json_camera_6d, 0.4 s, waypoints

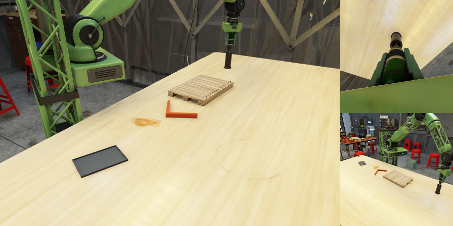R 380 -430 1635, -1 89 45, -97 10 -21, 37. Base. Camera 506, 0 -89 -45
{"arm": {"position": [0.380, -0.430, 1.635], "rotation": [0.234, 0.444, -0.865, -0.972, 0.098, -0.213], "gripper": 0.037}, "base": [0.000, 0.000, 0.000]}

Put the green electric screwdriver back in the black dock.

{"arm": {"position": [0.380, -0.429, 1.636], "rotation": [0.234, 0.445, -0.864, -0.972, 0.099, -0.213], "gripper": 0.000}, "base": [0.000, 0.000, 0.000]}
